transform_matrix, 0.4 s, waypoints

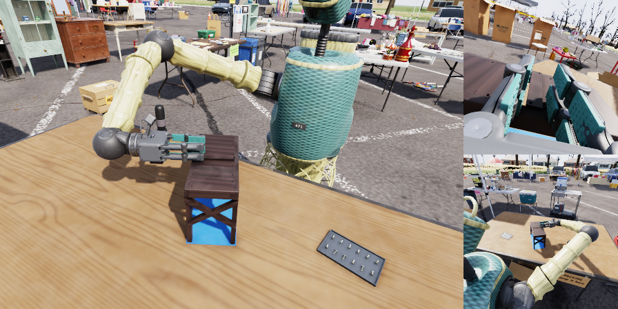R 756 -165 219, -45 89 -1, 89 45 0, 28. Base. Camera 1244 162 564, -77 -36 -53, -45 89 5
matrix: -0.002 0.894 -0.449 0.756 0.008 0.449 0.894 -0.165 1.000 -0.001 -0.008 0.219; gripper: 0.028
base: 0.000 0.000 0.000

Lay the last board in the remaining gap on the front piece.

matrix: -0.150 0.894 -0.423 0.747 0.294 0.448 0.844 -0.146 0.944 0.002 -0.330 0.240; gripper: 0.034
